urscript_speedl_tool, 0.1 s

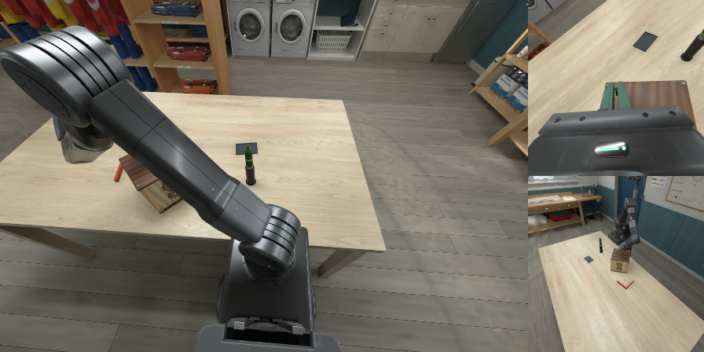R -416 492 559, 44 65 62, 74 13 -66, 6. Base. Camera 742, 0 80 59, 100 0 0

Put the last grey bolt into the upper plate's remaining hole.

speedl(in_tool([-0.139, -0.080, -0.107, 0.40, 0.27, -0.46]), a=5)
rq_move(255)
set_base([0.000, 0.000, 0.00])
